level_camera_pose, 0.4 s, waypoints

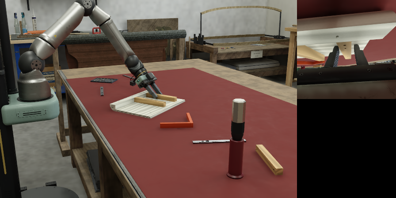R 37 469 1707, 58 71 -40, 57 0 82, 35. Base. Camera 496, 0 28 96, 100 2 0
R509617677558571460557500582035 B500500500

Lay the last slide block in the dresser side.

R509617677558570459557500582034 B499500500
